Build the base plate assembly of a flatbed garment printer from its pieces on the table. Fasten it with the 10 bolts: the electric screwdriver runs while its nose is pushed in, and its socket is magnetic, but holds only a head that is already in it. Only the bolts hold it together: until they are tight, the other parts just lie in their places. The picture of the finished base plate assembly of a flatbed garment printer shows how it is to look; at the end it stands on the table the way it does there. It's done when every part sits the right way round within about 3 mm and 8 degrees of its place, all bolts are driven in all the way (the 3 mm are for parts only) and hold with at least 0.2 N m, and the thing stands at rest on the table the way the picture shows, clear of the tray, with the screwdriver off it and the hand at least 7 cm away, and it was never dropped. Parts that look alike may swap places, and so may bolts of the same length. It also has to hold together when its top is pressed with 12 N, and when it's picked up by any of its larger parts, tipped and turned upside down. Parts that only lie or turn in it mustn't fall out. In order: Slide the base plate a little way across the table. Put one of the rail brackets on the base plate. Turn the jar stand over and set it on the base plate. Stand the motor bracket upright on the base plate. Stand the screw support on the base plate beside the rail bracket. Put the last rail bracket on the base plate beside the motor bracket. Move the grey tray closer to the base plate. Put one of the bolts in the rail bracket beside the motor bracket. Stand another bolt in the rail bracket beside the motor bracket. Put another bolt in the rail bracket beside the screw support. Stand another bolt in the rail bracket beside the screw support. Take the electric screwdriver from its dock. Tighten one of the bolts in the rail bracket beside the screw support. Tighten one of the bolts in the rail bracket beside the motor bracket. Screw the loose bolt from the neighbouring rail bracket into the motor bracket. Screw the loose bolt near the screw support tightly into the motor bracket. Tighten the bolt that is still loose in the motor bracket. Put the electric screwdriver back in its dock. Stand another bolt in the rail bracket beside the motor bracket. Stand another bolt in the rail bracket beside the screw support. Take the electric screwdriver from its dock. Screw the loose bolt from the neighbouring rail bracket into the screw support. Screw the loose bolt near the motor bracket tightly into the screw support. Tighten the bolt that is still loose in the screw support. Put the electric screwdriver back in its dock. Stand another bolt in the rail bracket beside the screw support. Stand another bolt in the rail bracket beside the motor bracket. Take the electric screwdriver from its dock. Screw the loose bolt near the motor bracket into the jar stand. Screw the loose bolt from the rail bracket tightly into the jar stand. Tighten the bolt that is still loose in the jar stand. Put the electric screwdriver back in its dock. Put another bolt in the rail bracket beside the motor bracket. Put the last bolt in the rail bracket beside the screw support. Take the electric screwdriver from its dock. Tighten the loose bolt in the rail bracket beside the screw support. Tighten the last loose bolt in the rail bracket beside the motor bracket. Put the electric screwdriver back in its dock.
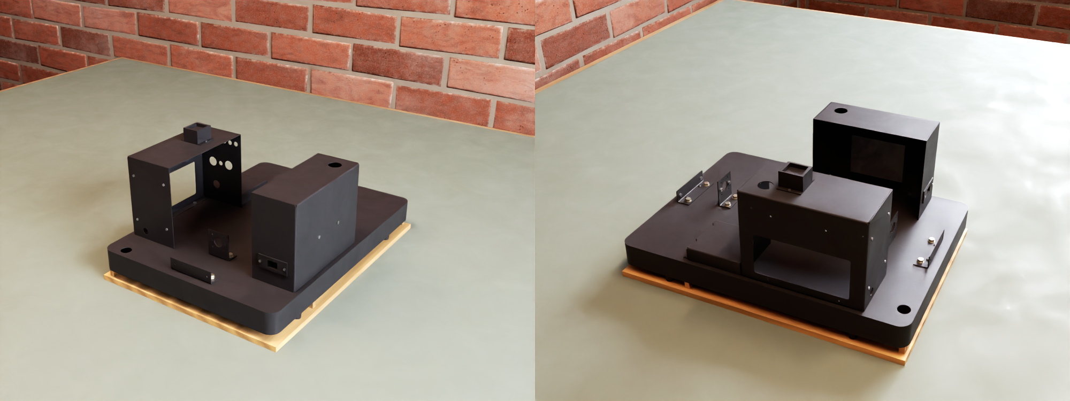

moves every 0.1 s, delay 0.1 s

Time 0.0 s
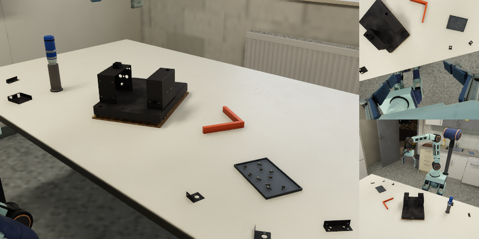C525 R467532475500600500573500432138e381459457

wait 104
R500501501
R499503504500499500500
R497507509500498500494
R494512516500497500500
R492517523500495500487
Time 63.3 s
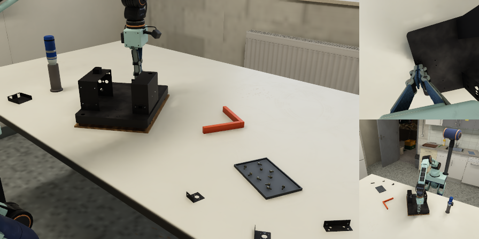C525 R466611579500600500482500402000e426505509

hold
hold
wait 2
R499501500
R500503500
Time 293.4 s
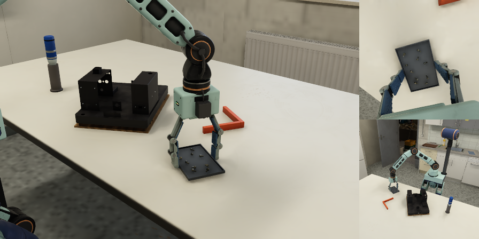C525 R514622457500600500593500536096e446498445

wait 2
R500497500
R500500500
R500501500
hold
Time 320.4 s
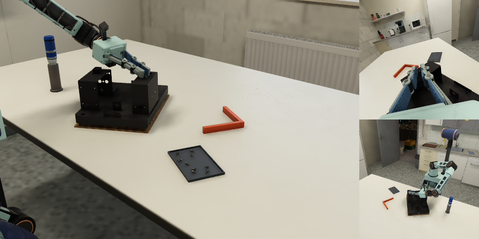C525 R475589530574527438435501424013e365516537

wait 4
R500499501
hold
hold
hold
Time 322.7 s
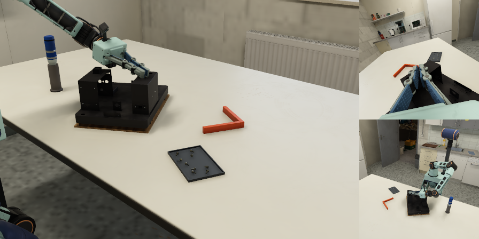C525 R475590530574526438435500424006e365517537

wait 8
R500500501
R501498501501500501500
R501496500502500503500
R501493499505500506500
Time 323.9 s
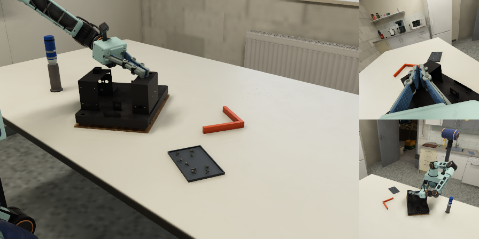C525 R475589530573529438435500424005e365515537

R501491499508500510500
R502491498512500514500
R503493497515500517500
R503494497516500519500
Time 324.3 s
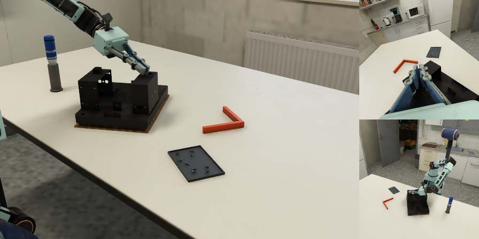C525 R476586530567548444436500423005e372497528

R501496497515497519500
R499496498514492518500
R496497497512486516500
R492499497508478513500
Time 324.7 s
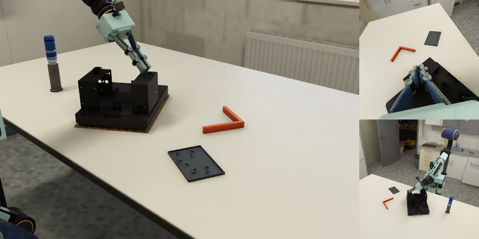C525 R476584529554575462442500418005e381479510

R489500497506472512500
R488500497504469511500
R488501497503468512500
R487501498501467512500
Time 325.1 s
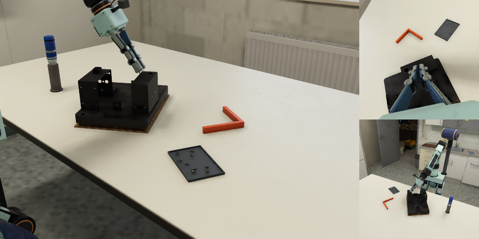C525 R470584527548588494488500401005e384467489

R488500499500466512500
R488499500498467511500
R488500500497466511500
R487501500496467511500
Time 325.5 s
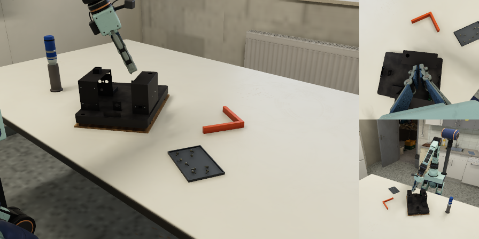C525 R465584527531594512538499408005e390463475

R487503501494467511500
R486505502493466510500
R486506502492466509500
R486508501491466507500
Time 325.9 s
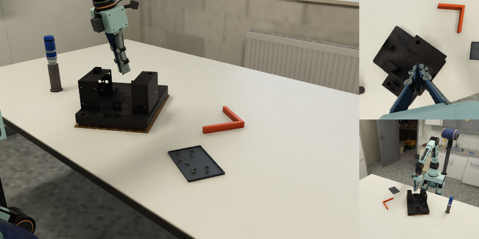C525 R460585527513598514574500433005e396464474

R486513501491468505500
R487520500492472504500e511511513
R489524499493479503500
R493526500495486501500
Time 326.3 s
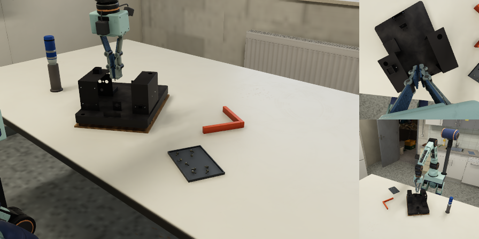C525 R454592527501600504596500472005e402469479

R497523500498492500500
R498518500
R499510500
hold
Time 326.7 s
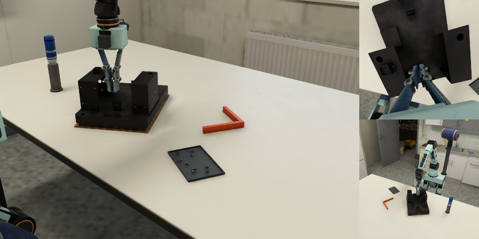C525 R452601527500600500598500482005e405471483

R500501500
hold
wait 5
R500500498
R499501493
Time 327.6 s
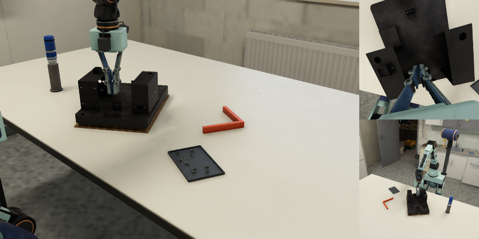C525 R452601527500600501598500482005e406471483

R498501485
R496502477
R495505473
R495509475499500500500
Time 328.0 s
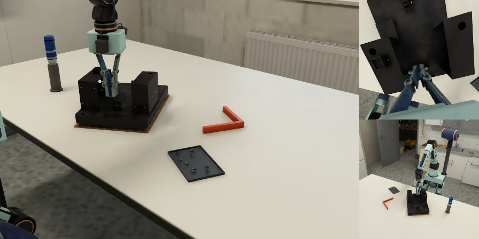C525 R451603518501600501598500482005e404469479

R496513481
R498515489
R499514495
R500510498
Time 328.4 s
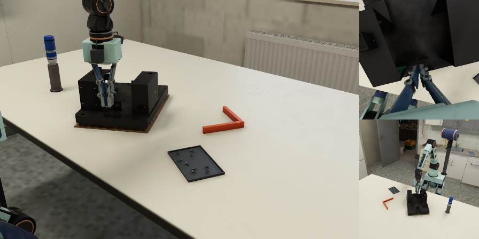C525 R450608513500600500598500482005e406470479

R500505500
hold
hold
hold
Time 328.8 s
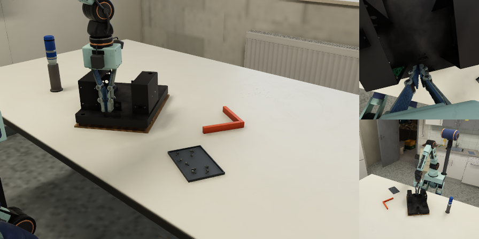C525 R450610513500600500598500482005e407471479

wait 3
R500500500502500499500
R500500500503500498500
hold
R500500500
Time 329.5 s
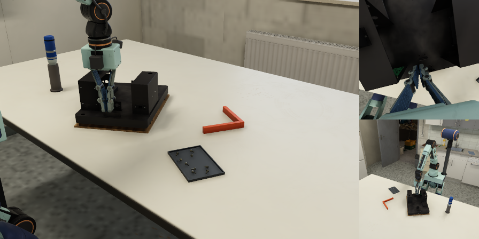C525 R449610513502600503598498482005e406470478

hold
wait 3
R500502500
R500504500
Re500504499
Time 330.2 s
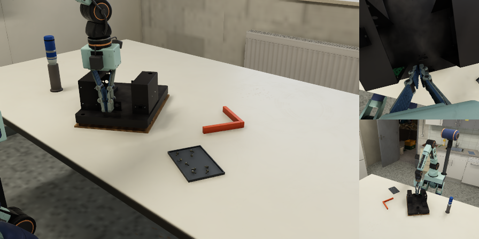C525 R450611513502600503598498482005e407471479

hold
hold
hold
hold
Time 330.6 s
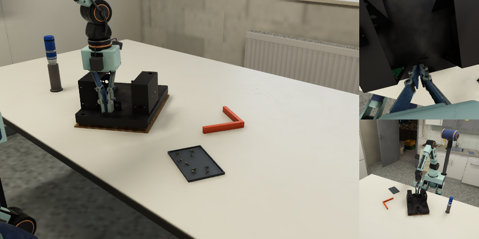C525 R450611513502600503598498482005e406471478

hold
R500501500
R500503500
R500504500e499504500
R500503500
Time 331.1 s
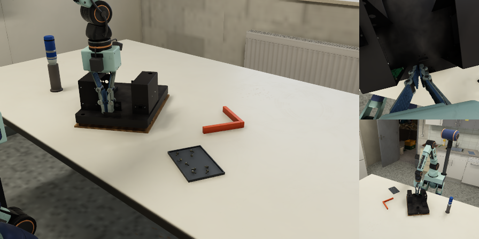C525 R450612513502600503598499482005e407472478

hold
hold
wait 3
R500502500500500500507
hold
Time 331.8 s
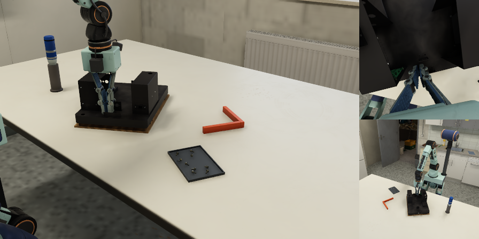C525 R450612513502600503598498482005e406472478

hold
hold
R500502500500500500509
hold
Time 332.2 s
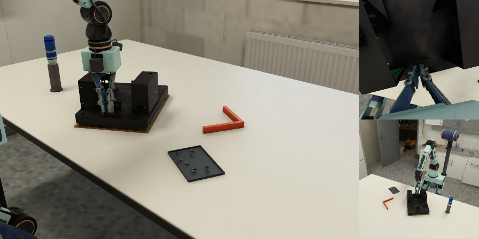C525 R450612513502600502598498482006e406472478

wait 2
R500502500500500500514
hold
R500502500500500500493
R500501500500500500488
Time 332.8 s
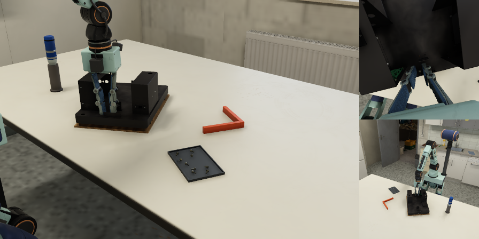C525 R450612513502600502598498482020e406472478

R500501500500500500489
hold
hold
hold
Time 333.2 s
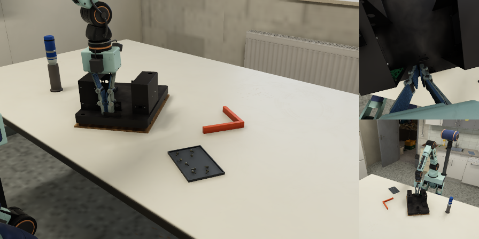C525 R450612513502600502598498482007e406472478

hold
R501500500500500500505
hold
R500501500500500500497
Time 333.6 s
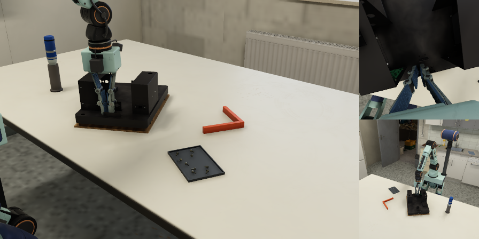C525 R450612513502600502598498482012e406472478

hold
hold
hold
hold
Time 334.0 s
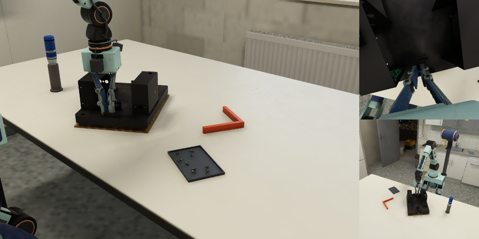C525 R450612513502600502598498482010e406472478

hold
hold
hold
hold
hold
